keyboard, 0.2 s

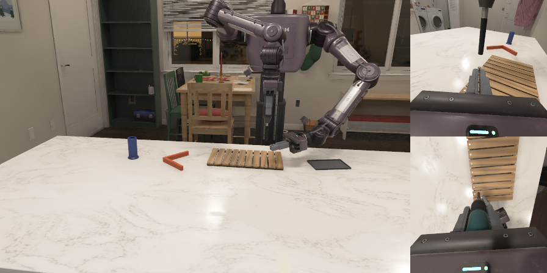R 245 275 1221, 0 100 0, 15 0 99, 33. L 277 431 1229, -95 17 -26, -27 0 96, 2. Base. Camera 1273, 0 30 95, 100 0 0

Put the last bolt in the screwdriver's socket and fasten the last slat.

R> x33 L> a17 f3 s3 k1 j3 z3
